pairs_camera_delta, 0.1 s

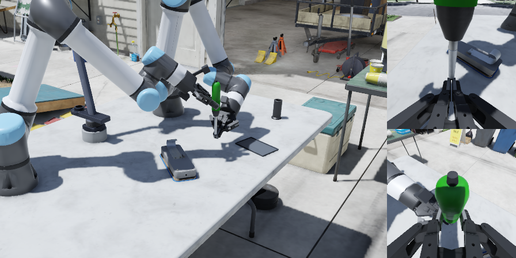R 70 -98 1602, 78 56 29, 6 39 -92, 31. L 94 13 1674, -40 74 -54, -90 -20 40, 2. Camera 758, 2 -92 -40

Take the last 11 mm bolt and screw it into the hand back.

R: position x=+0 y=+0 z=-3 rotation rx=+0.2 ry=-8.5 rz=-3.7 grip=-10 | L: position x=+0 y=+0 z=+0 rotation rx=+0.1 ry=+0.1 rz=+0.1 grip=-2
